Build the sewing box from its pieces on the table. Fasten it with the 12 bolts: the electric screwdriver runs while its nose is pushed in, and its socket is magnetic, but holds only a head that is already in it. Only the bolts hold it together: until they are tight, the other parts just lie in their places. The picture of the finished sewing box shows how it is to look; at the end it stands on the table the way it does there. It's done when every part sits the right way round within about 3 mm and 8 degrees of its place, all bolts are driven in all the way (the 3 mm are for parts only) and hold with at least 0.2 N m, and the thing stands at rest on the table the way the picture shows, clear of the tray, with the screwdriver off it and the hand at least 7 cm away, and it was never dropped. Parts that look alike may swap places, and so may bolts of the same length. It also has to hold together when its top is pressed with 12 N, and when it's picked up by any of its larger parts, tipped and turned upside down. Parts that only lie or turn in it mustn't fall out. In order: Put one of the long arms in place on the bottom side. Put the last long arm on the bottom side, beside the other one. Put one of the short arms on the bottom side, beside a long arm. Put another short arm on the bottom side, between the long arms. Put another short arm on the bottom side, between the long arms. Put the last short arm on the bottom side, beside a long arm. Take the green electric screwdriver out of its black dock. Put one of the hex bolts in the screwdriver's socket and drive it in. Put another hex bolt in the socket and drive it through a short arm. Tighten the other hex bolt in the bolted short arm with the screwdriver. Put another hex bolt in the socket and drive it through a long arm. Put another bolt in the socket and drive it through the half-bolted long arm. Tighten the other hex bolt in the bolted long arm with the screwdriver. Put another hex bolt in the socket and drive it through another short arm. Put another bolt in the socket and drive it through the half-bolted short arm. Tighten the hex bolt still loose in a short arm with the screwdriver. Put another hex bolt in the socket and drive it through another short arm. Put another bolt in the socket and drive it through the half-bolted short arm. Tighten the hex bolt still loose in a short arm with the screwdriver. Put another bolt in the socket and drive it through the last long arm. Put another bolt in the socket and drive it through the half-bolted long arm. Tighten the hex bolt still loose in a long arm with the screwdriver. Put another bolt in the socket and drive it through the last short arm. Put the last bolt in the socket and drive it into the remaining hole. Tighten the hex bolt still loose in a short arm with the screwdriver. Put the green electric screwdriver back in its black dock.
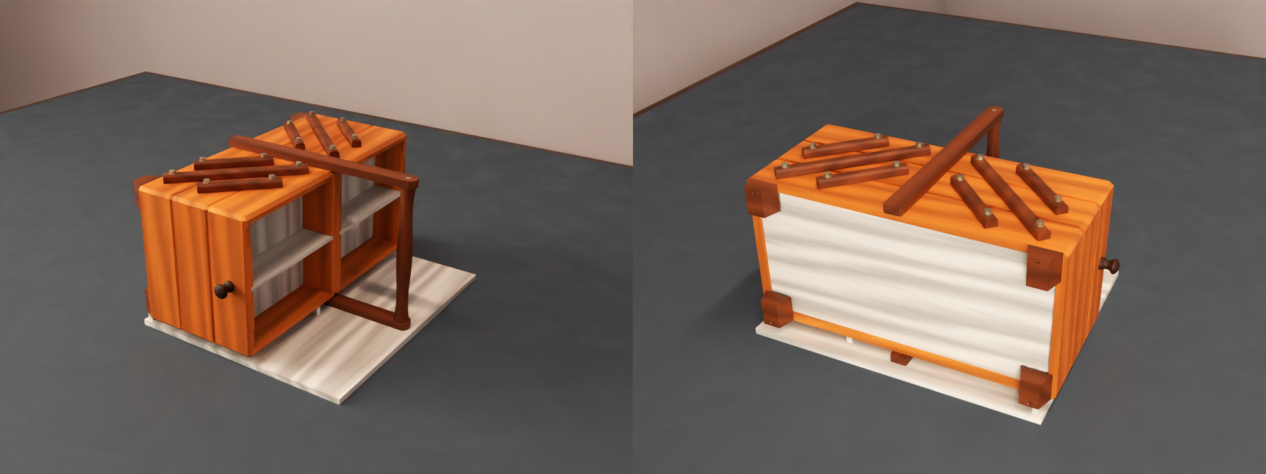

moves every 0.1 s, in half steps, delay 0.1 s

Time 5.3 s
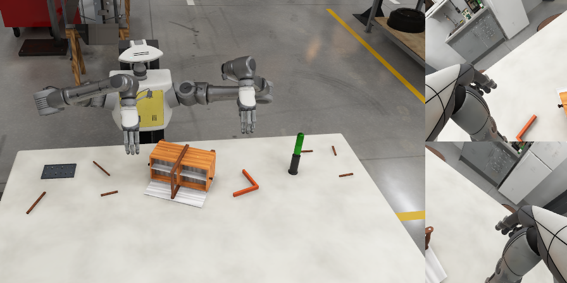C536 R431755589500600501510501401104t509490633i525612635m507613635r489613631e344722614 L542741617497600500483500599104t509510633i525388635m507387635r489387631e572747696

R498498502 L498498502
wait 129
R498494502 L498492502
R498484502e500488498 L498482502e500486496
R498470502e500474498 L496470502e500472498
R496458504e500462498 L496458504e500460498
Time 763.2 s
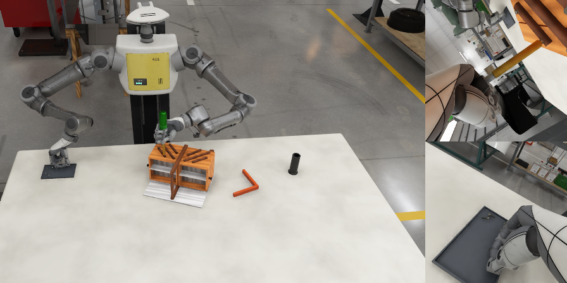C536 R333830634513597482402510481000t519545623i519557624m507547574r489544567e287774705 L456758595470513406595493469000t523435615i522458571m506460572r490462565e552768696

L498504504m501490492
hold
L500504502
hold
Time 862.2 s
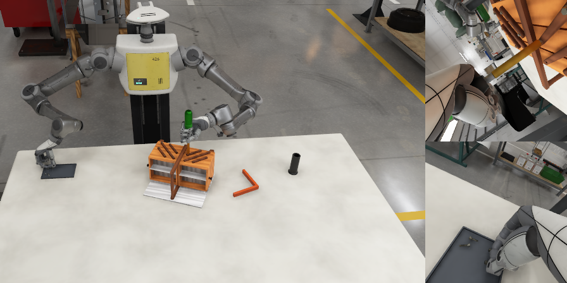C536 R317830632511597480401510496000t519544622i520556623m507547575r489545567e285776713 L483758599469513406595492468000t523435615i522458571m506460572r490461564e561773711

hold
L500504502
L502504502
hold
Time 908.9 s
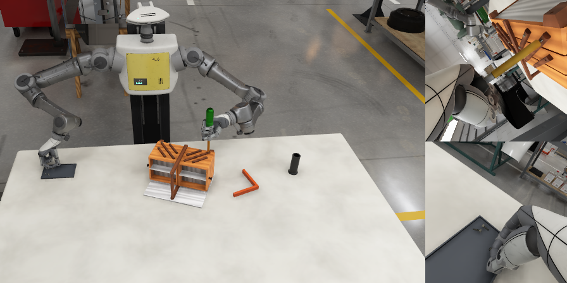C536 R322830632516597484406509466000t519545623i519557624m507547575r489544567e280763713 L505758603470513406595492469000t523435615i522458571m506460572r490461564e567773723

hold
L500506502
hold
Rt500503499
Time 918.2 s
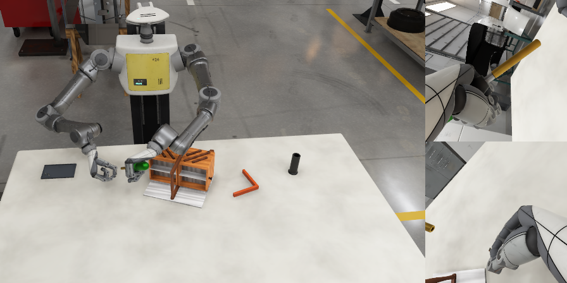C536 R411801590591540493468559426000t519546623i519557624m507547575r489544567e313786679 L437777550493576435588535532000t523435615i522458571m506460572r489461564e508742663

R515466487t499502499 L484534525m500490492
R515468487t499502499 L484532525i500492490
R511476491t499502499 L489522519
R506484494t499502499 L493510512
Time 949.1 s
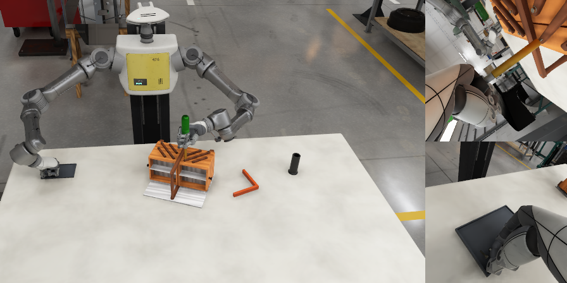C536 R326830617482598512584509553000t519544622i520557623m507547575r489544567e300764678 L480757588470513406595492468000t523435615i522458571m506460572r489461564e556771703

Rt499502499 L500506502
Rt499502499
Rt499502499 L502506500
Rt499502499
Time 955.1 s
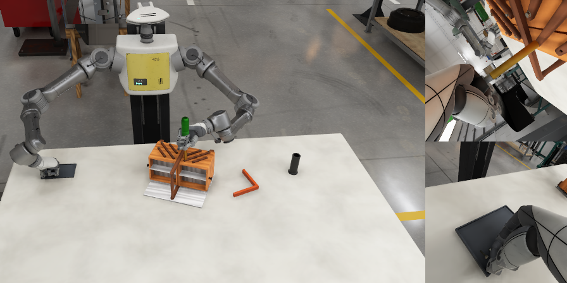C536 R326830617482598512584509553000t519544622i520557623m507547575r489544567e300764678 L480759588470514406594492468000t523435615i522458571m506460572r489461564e556772703

Rt499502500 L502490502
Rt499502500 L500484502
Rt499502499 L500480502
Rt499502499 L506474504
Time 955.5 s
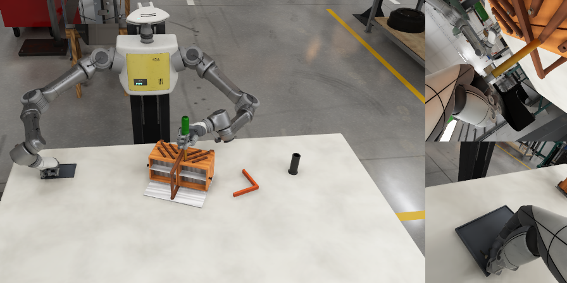C536 R326830617482598512584509553000t519544622i520557623m507547575r489544567e300764678 L480757588470512405595492469000t523435615i522458571m506460572r490461564e556771703

Rt499502499 L519482513
Rt499502500 L536488524
Rt499502500 L552494533
Rt499502500 L560498536
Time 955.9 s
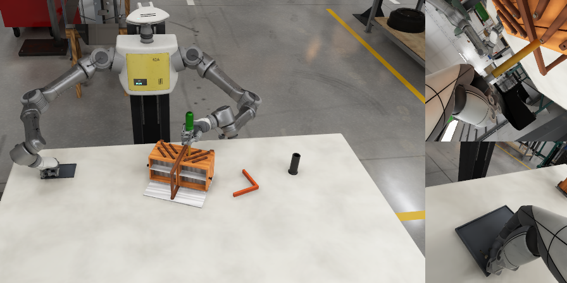C536 R326830617482598512584509553000t519544622i520557623m507547575r489544567e300764678 L487755593470512405595492469000t523435615i522458571m506460572r490461564e560770708

Rt499502499 L562498536
Rt499502499 L562500536
Rt499502499 L560500538
Rt499502499 L552500533r499492495
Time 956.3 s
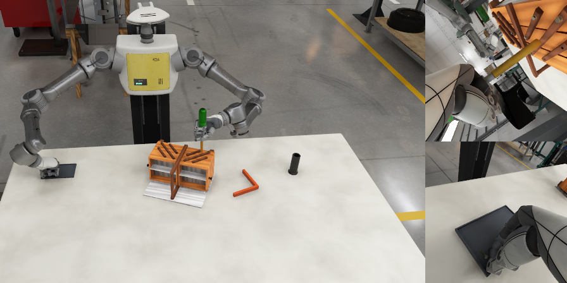C536 R326830617482598512585509553000t519544622i520557623m507547575r489544567e300764678 L501755601469512406594492468000t523435615i522458571m506460572r490461564e566771719

Rt499502499 L533504520
Rt499502499 L513508509
R498500502t499502500 L504508502
Rt499502500 L500504502
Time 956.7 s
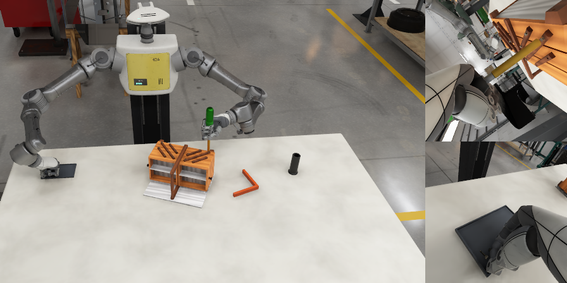C536 R326830617482598512584509553000t519544622i520557623m507547575r489544567e300764678 L505757603469512406594492468000t523435615i522458571m506460572r489461564e567772723

Rt499502500 L500502500
Rt499502499 L500504498r500492494
Rt499502499 L500504498
Rt499502499 L500504500
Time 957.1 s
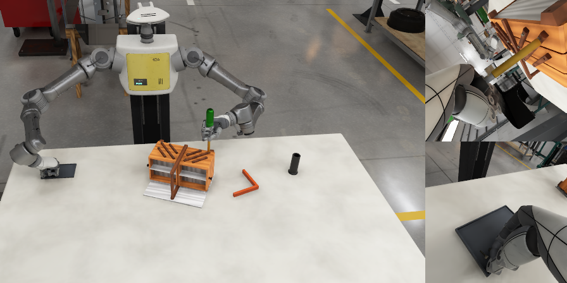C536 R326830617482598512584509553000t519544622i520557623m507547575r489544567e300764678 L505758603469512406595492468000t523435615i522458571m506460572r490461564e567773723

Rt499502499 L500504504
Rt499502499 L498504504
Rt499502499 Li500492490
Rt499502499 L496504502r499492494
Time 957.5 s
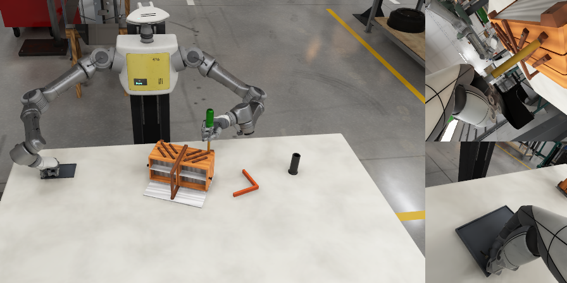C536 R326830617482598512584509553000t519544622i520557623m507547575r489544567e300764678 L505758603470513406595492468000t523435615i522458571m506460572r490461564e567773723

Rt499502499 L498504500
Rt499502499 L500504500
Rt499502500 L502506502
Rt499502500
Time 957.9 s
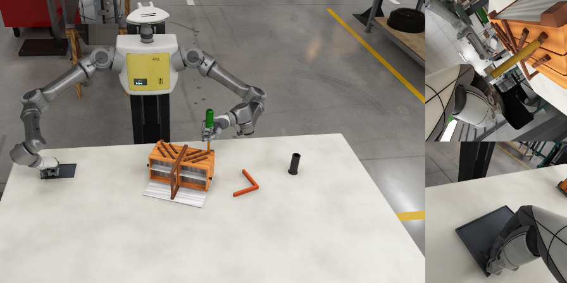C536 R326830617482598512584509553000t519544622i520557623m507547575r489544567e300764678 L505758603470513406595492468000t523435615i521458571m506460572r490461564e567772723

Rt499502499 L500506502
Rt499502499 L500506504
Rt499502499 L502508504
Rt499502499 L502508504
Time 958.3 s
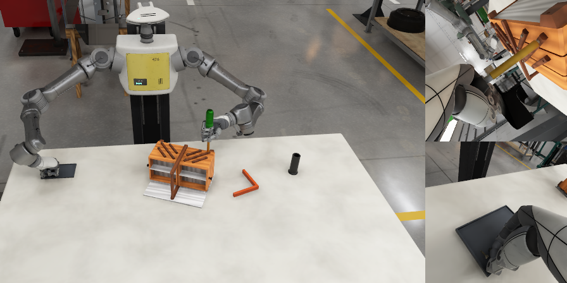C536 R326830617482598512585509553000t519544622i520557623m507547575r489544567e300764678 L505759603470513406595492469000t523435615i521458571m506460572r490461564e567773723

Rt499502499 L500506502i501493490
Rt499502500
Rt499502500 L500506502
Rt499502500
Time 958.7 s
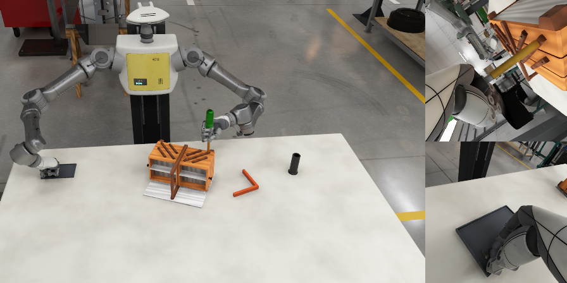C536 R326830617482598512585509553000t519544622i520557623m507547575r489544567e300764678 L505759603470513406595492469000t523435615i522458571m506460572r490461564e567773723

Rt499502499
Rt499502499
Rt499502499
Rt499502499
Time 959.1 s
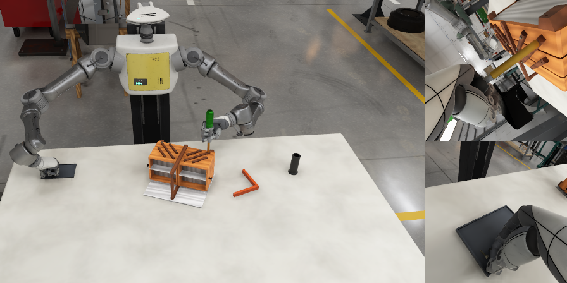C536 R326830617482598512584509553000t519544622i520557623m507547575r489544567e300764678 L505759603470513406595492469000t523435615i522458571m506460572r490461564e567773723

Rt499502499
Rt499502499 L500506502
Rt499502499 Lr499492494
Rt499502500
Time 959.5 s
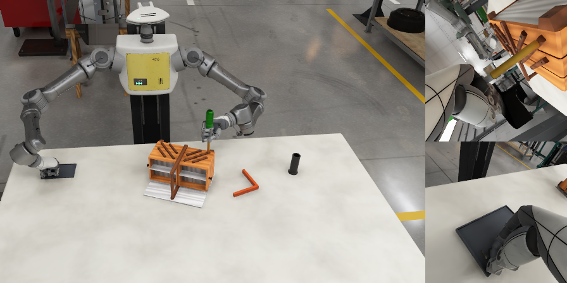C536 R326830617482598512585509553000t519544622i520557623m507547575r489544567e300764678 L505759603470513406595492469000t523435615i522458571m506460572r490461564e567773723

Rt499502500
Rt499502500
Rt499502499 L500506500
Rt499502499
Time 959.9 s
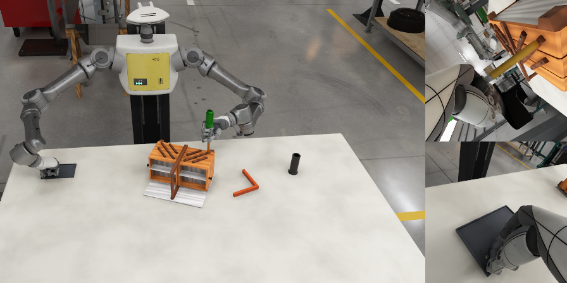C536 R326830617482598512585509553000t519544622i520557624m507547575r489544567e300764678 L505759603470513406595492469000t523435615i522458571m506460572r489461564e567773723

Rt499502499
Rt499502499
Rt499502499
Rt499502499 L500506502
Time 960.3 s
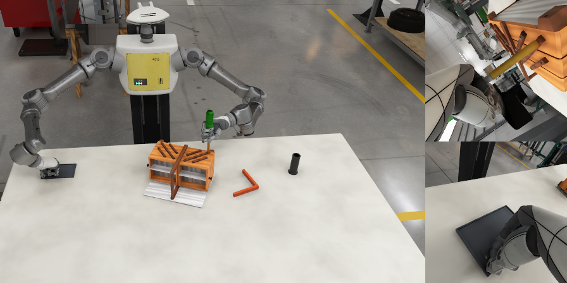C536 R326830617482598512585509553000t519544622i520557623m507547575r489544567e301764678 L505760603470514406595492469000t523435615i522458571m506460572r489461564e567773723

Rt499502499 Lm500490493
Rt499502499
Rt499502500
Rt499502500
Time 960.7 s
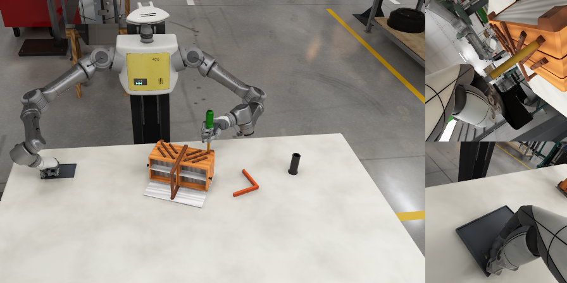C536 R326830617482598512585509553000t519544622i520557623m507547575r489544567e300764678 L505760603470514406595492469000t523435615i522458571m506460572r489461564e567773723

Rt499502499
Rt499502499
Rt499502499
R500498502t499502499 Li501492490m500490492
R500496502t499502499e500490494
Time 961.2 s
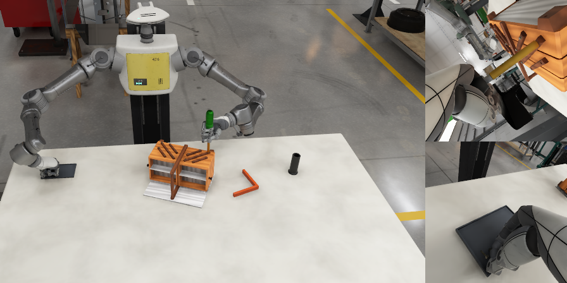C536 R326830618482598512585509553000t519544622i520557624m507547575r489544567e300764678 L505760603470514406595492468000t523435615i522458571m506460572r489461564e567773723

R504490500500504502500t499502499
R512482499502510502500t499502499e501482492
R526476494504524506500t499502500
R543472489505540512500t499502500
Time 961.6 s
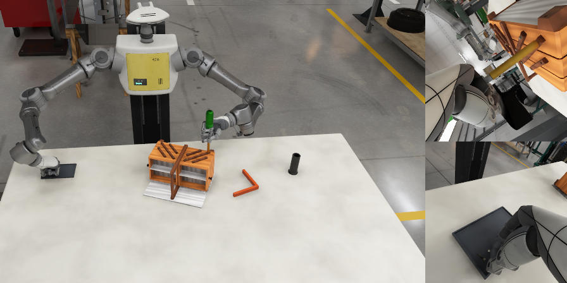C536 R328827617480597516589511545000t519545622i519557624m507547575r489544567e300760677 L505760603470514406595492468000t523435615i522458571m506460572r489461564e567773723

R553474483507550514500t499502500
R557474482509554515500t499502500i501497499
R559478480511556513500t499502499
R559482480513558511500t499502499 L500502502
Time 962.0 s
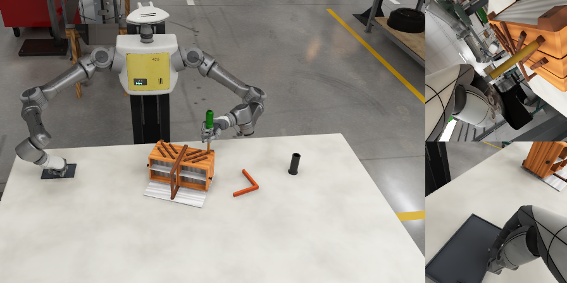C536 R340822613479593531598520508000t519545623i520557624m507547575r489544567e302759674 L505760603470514406595492468000t523435615i522458571m506460572r489461564e567773723

R555486480513558509500t499503499 L500496502
R553486481513558509500t499503499e513494487 L500488502
R553488481516558507500t499503499 L498480500498500500500e495504490
R553488481516558505500t499503499 L492472497500498500500
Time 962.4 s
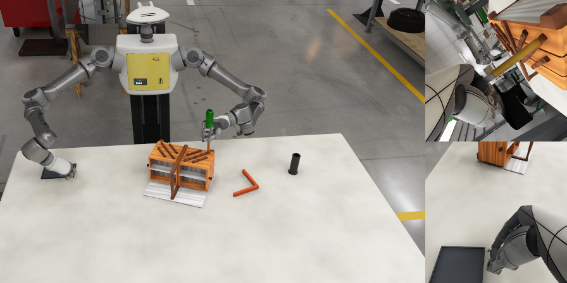C536 R352819609490586549591528469000t519545623i520556624m507547575r489544567e305759672 L505757602470513406595492469000t523435615i522458571m506460572r489461564e567773722

R553488483518558503500t499503499 L473470482508494503500
R553486483518558501500t499503499 L450470465518490505500
R553490483516558499500t499503499 L431476449526486506500
R551490483516558497500t499503499 L422480441530482508500
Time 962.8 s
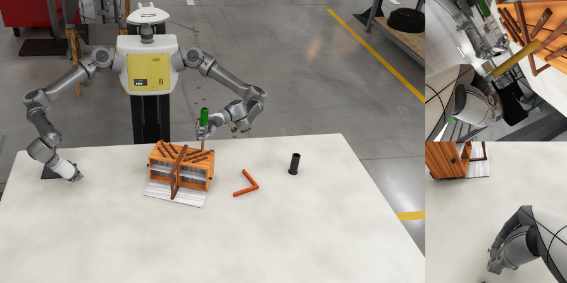C536 R366816606516577561566538435000t519545623i520557624m507547575r489544567e306760671 L494753593478525406597500477000t523435615i522458571m506460572r489461564e566764712

R551490487516558495500t499503499 L418488438529482510500
R549488489516558493500t499503499 L418496438529482510500
R551488489515558491500t499503499 L418508438529482510500
R551488487515558489500t499502499 L420516439529482512500
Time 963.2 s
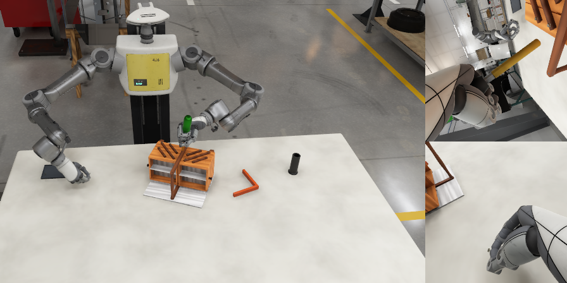C536 R378813603543569559539544419000t519545623i520557624m507547575r489544567e304762673 L479755580486541410599510489000t523435615i522458571m506460572r489461564e557749694

R551488487513558487500t499502499 L422520439529482514500
R551490489513558487500t499502499 L422518441529480514500
R551490491511558485500t499503499 L420518441527480514500
R551490493509558485500t499503499 L420520439527482516500
